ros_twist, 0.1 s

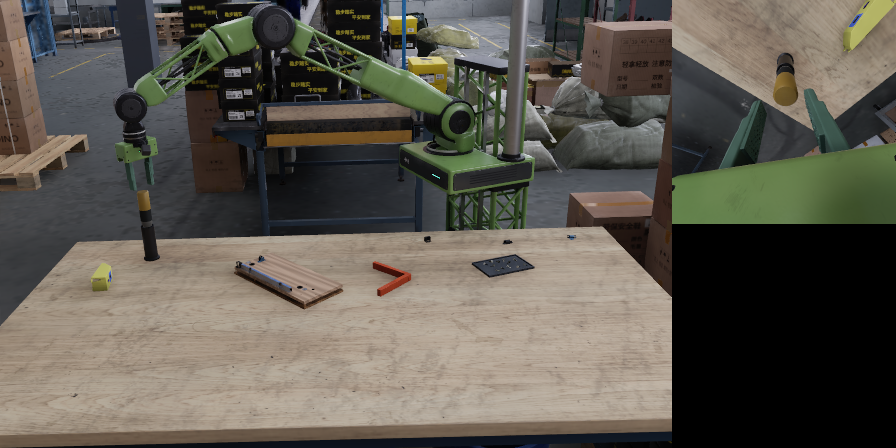R 1085 -16 232, -1 -1 -100, 88 48 -1, 50. Base. Camera 1239 1983 845, -33 -87 -37, -93 37 -3

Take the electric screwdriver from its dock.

twist: {linear: {x: 0.005, y: 0.001, z: -0.050}, angular: {x: 0.00, y: 0.00, z: 0.00}}
gripper: {position: 0.044}
cmd_vel: {linear: {x: 0.000, y: 0.000}, angular: {z: 0.00}}
